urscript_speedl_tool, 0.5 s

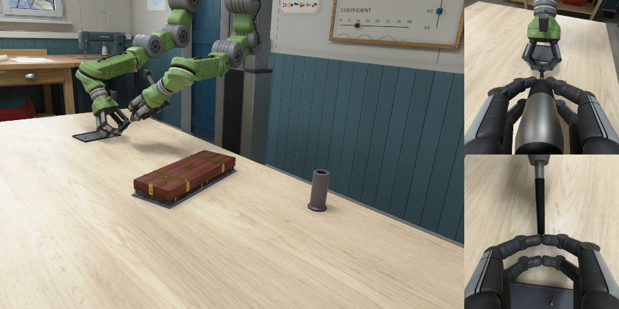R -399 395 1344, 48 81 -34, -57 0 -82, 0, tips 18 -6 131, 18 7 131, -18 6 130, -18 -7 131. L -304 297 1279, -64 63 43, 55 -1 83, 12, tips 19 13 145, 18 -14 145, -18 -12 144, -18 12 144. Base. Camera 423, 1 32 95, 100 -5 0

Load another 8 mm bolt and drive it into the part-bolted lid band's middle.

speedl(in_tool([0.000, -0.001, 0.003, 0.00, 0.00, 0.00]), a=5) # right
rq_move(255) # right
set_thumb([0.000, 0.000, 0.000]) # right
set_index([0.000, 0.000, 0.000]) # right
set_middle([0.000, 0.000, 0.000]) # right
set_ring([0.000, 0.000, 0.000]) # right
speedl(in_tool([0.000, 0.000, 0.005, 0.01, 0.01, 0.09]), a=5) # left
rq_move(254) # left
set_thumb([0.000, 0.000, 0.000]) # left
set_index([0.000, 0.000, 0.000]) # left
set_middle([0.000, 0.000, 0.000]) # left
set_ring([0.000, 0.000, 0.000]) # left
set_base([0.000, 0.000, 0.000])
